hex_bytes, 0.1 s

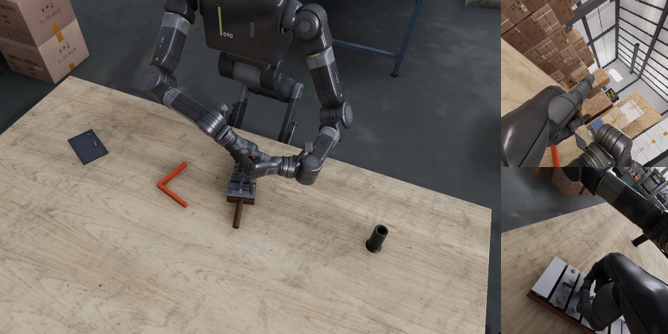R -5 1037 869, 1 100 0, 99 -1 -13, 0, tips 17 39 105, 20 50 106, 6 44 65, -10 43 57, -22 41 52. L -31 855 780, -77 -18 61, 60 11 79, 0, tips 69 -93 79, 22 -33 69, 5 -29 61, -12 -28 58, -29 -50 73. Base. Camera 1083, 1 77 64, 100 -1 0

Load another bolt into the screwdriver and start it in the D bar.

800800800800800800FFF8008008008008008008008008008008008008008008008107F4801800800800FFF800800800800800800800800800800800800800800800800800800
